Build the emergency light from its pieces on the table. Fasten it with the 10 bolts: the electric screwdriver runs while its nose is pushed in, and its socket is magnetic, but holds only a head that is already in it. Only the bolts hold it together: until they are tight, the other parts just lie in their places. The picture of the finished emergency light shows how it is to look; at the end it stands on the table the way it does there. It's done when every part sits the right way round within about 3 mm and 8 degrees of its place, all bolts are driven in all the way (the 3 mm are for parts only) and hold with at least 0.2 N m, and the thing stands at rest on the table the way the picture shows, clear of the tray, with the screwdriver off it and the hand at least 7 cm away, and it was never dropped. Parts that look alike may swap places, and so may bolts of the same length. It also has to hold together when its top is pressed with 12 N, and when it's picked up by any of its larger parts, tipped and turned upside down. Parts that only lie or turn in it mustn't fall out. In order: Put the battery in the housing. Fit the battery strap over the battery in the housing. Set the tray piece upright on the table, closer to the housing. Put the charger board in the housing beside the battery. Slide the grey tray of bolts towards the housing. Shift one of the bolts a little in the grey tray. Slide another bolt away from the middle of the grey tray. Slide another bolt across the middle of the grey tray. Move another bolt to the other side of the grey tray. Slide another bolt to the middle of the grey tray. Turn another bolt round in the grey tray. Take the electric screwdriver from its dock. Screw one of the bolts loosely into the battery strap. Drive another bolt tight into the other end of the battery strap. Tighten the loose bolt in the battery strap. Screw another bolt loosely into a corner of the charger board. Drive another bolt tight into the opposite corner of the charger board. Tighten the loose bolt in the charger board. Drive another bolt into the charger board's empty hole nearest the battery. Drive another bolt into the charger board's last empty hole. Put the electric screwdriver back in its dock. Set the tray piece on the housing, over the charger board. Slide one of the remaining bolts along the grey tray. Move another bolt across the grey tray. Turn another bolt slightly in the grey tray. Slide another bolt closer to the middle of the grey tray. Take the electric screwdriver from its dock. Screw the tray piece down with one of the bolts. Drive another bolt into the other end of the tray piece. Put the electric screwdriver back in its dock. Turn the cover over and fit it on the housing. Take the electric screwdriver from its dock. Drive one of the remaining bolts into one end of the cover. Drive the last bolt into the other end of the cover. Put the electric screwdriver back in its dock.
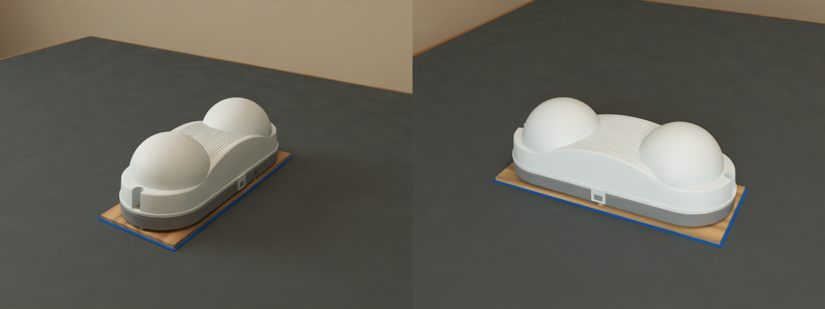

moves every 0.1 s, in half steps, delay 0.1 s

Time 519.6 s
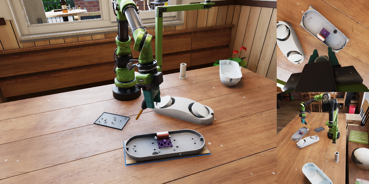C529 R510597399511599496442503419035e483511473

R470550524517516539500
R465554524517516539500
R463558525516516541500
R461560526513516540500
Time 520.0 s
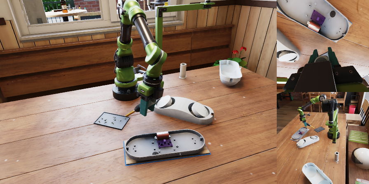C529 R502609404481598509433494426035e489515465

R459564525512514538500e545534460
R463558525510512529500
R469548522505506520500
R476538519503502510500
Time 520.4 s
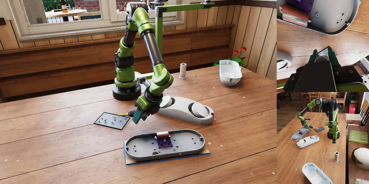C529 R494622410459589520429482432035e498522456

R483528515
R491514509
hold
hold
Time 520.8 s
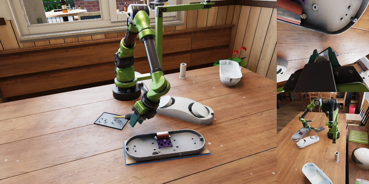C529 R491628412456588520429480432035e499524454

R500498500
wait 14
R500502500
R498506501
R496508504
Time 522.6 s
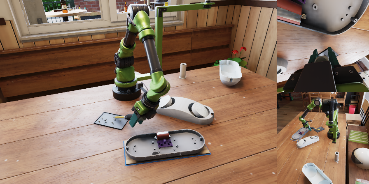C529 R491628412456588520429480432035e499524454

R495504507
R493500508
R492498506
R490498507
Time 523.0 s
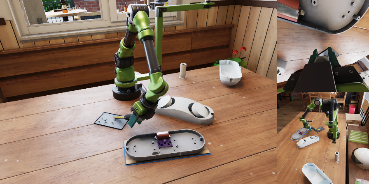C529 R489629414456588520429480432035e499523454

R489498510500502500500
R486498512
R484500512
R484500512
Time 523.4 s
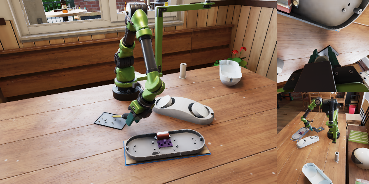C529 R486629416457588521428480433035e497522456

R486500512502502499500
R486498512
R487498513
R487500515501498502500
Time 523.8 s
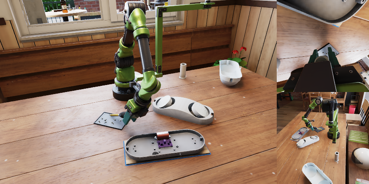C529 R483629419457588521428481434035e496521457

R491498518501494502500
R492498520500492500500
R492498520500494500500
R491498518500496500500
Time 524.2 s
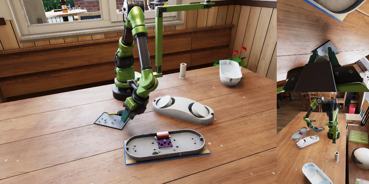C529 R481629423456588520431481431035e495519460

R490500512
R490500507
R490500507
R493498508502498499500
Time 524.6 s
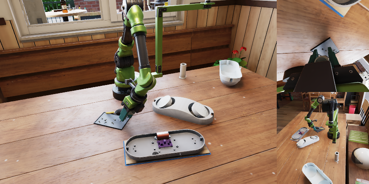C529 R479629425456588518432481429035e494518461

R503498514505490497500
R507500514510486493500
R506500513517486489500
R503500510522488485500
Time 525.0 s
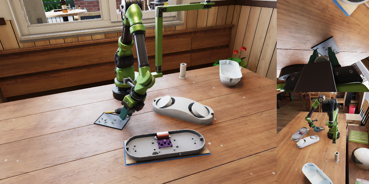C529 R479629427457588518437485424035e493517463

R504500507524488481500
R504500509529486481500
R504498509530484480500
R504498509530486479500
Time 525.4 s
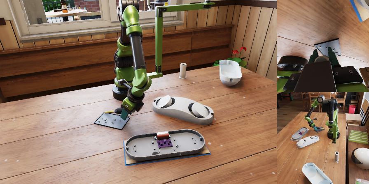C529 R480629429466588532447511416035e490518460

R504498509528486480500
R504498509529486481500
R504496509529486481500
R503496505522488482500
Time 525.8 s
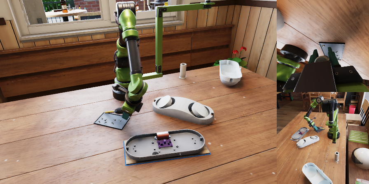C529 R481628431474584548461536415035e487521454

hold
R500500500504500498500
hold
hold
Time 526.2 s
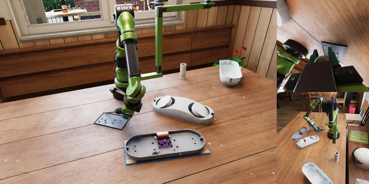C529 R481628431477581554467545417035e485523451

hold
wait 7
R501498502
R502494499
R504490494500500500500
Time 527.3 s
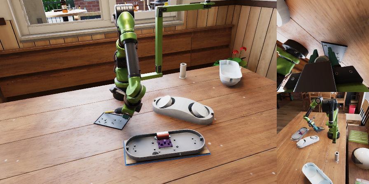C529 R481628432477581553467545417035e485523451

R503490479
R504492467
R503494465
R502496472
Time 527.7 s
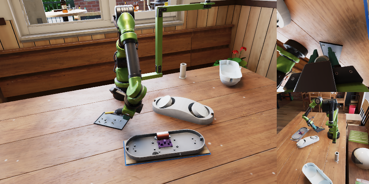C529 R482626426477582553467545417035e486524450

R502498486
hold
hold
hold
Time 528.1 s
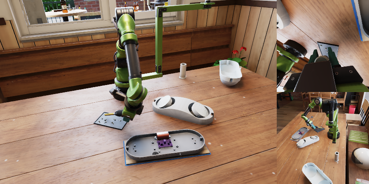C529 R482626424477582553467545417035e486525448

hold
hold
hold
hold
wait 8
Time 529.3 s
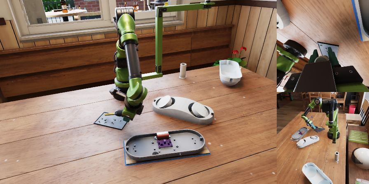C529 R482626424477582553467545417035e486525448

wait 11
R503488496498500501500
R508464489497502499500
R519444475491504496500
R532436457482508491500
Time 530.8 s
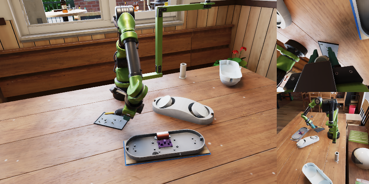C529 R483623423478582552467544417035e486524450

R543436443473512487500
R549440433467516483500
R550446430464518482500
R549450433465520479500
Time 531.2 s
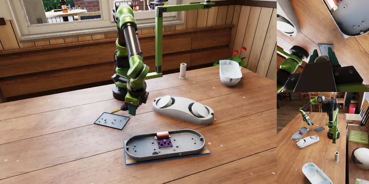C529 R492609411491592537463531413035e484519457

R548454438465520479500
R548456445465518479500
R552456452466518477500
R554458460468520476500
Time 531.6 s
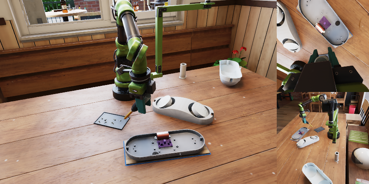C529 R503599397510599511454514413035e483515463

R557460472468520476500
R559460484467518474500
R561462497469518473500
R562468507471518474500
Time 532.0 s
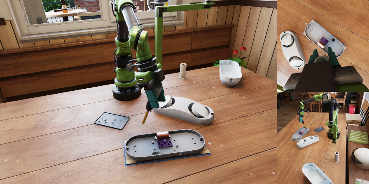C529 R516590391529594484443503418035e482511472

R560482513474514475500
R555502511479512479500
R539522507487508487500
R522540505495504494500
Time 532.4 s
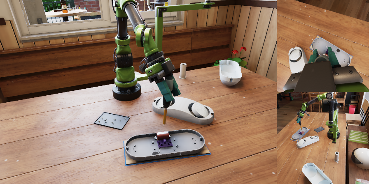C529 R529586392542582462434499425035e481509482

R508546503
R503540501500500500500
R500528500
R498514501
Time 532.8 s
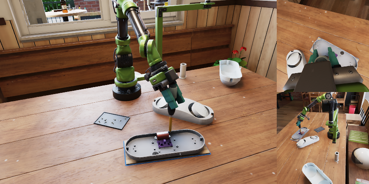C529 R532595393544580459432499426035e482509479

hold
R498500501500500500500
R500498500
hold
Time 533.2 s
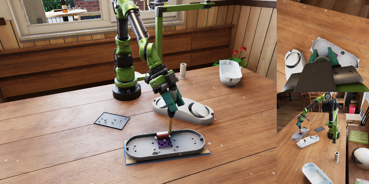C529 R532597393544580459432499426035e482510478

hold
hold
hold
hold
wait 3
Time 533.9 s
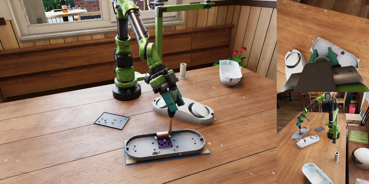C529 R532597393544580459432499426035e482510478

hold
hold
R496500502
R496502502
hold
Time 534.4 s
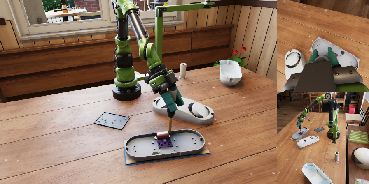C529 R531597393544580459432499426035e482510478

hold
hold
hold
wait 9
R497500499
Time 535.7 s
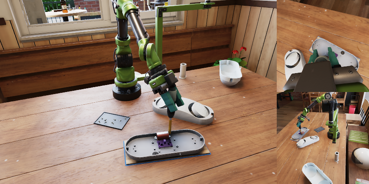C529 R531597393544580459432499426035e482510478

hold
R500502500
R500502500
R500504500
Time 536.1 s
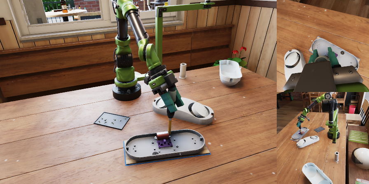C529 R531598393544580459432499426035e482510478

R500504500
hold
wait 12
R498500501
R499504498
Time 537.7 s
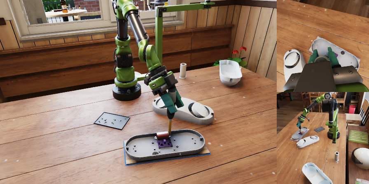C529 R531598393544580459432499426035e482510477

R499504498
R500504500
R500504500
hold
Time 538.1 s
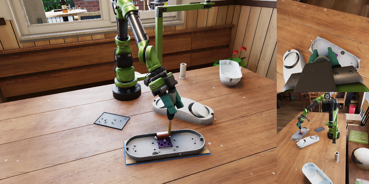C529 R531599393544580459432499426035e482510476

hold
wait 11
R500504500
R500506500
R500510500
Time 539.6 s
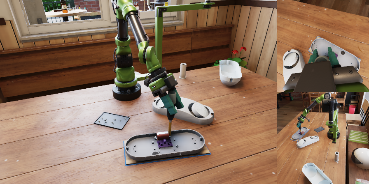C529 R531600392544580459432499427035e482510476

R500510500
R500510500
hold
hold
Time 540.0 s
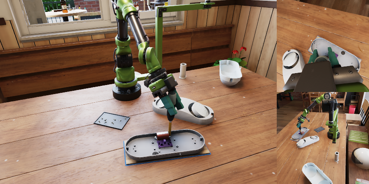C529 R531600392544580459432499426035e482510475

hold
hold
R500510500
hold
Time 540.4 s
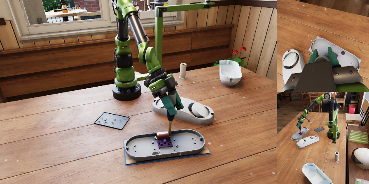C529 R531601392544580459432499426035e482510475

hold
hold
hold
R500510500
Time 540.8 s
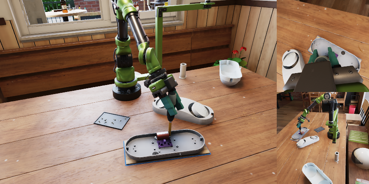C529 R531601392544580459432499426035e482510475

hold
hold
hold
hold
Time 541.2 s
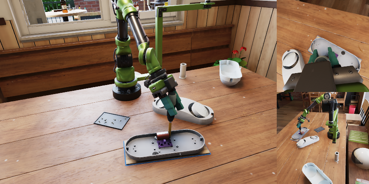C529 R531601392544580459432499426035e482510475

hold
hold
R501508502
hold
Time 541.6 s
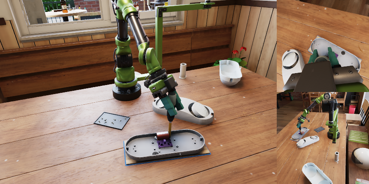C529 R531601392544580459432499426035e482510475

R500510500
hold
hold
hold
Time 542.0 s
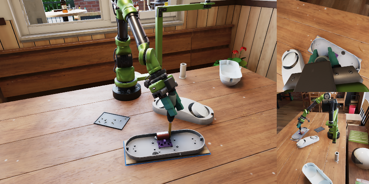C529 R531601392544580459432499426035e482510475

hold
hold
hold
hold
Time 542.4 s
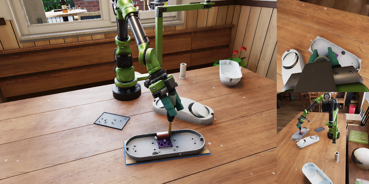C529 R531601392544580459432499426035e482510475

hold
hold
hold
hold
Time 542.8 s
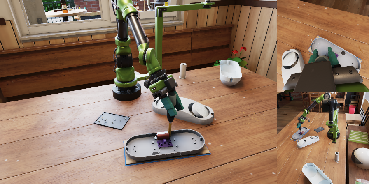C529 R531601392544580459433499426035e482510475

hold
hold
hold
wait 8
R501504502500498500500
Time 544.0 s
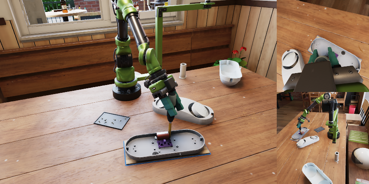C529 R531601392544580459432499426035e482510475

R499498503500494500500
R499492503500492500500
R501490502
R501488502
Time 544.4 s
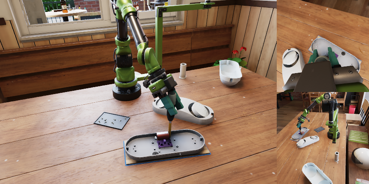C529 R531600393546580460435499424035e482510475

hold
hold
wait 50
R500488500
R500466500
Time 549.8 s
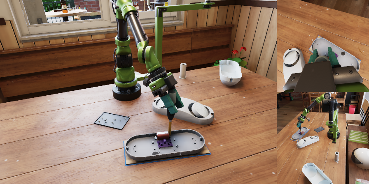C529 R532599393546580461435499424035e482510476

R488452499500494500500
R463452498499484498500
R444462494501476497500
R436484496501474497500
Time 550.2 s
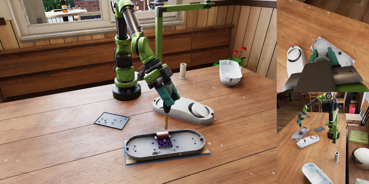C529 R526590393549579464442500419035e480509480

R445508498501480497500
R469528500501488497500
R487538500500494500500
R494536501
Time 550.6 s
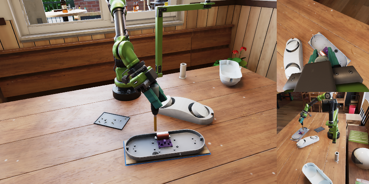C529 R517592392555578472453501412035e477510477

R498526501
hold
hold
hold
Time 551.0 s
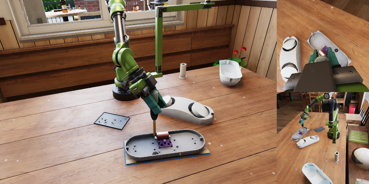C529 R516597392555579472453501412035e477511474

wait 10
R500502500
R504508498
R506510499500498500500
R503506501
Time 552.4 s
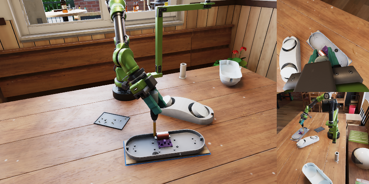C529 R517598392555579472453501412035e477511473

R500502500
R500504500
hold
hold
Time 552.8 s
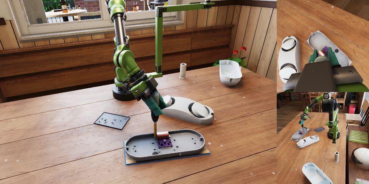C529 R517599392555578472454501411035e477511472

hold
hold
hold
hold
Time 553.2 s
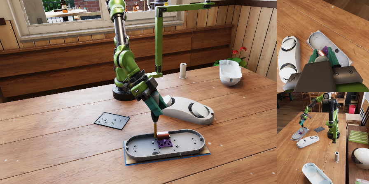C529 R517599392555579472454501411035e477511472

hold
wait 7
R498502501
hold
R500506500
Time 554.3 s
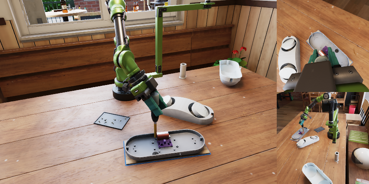C529 R517599392555578472454501411035e477511472

R500508500
R500508500
R500508500
R500508500
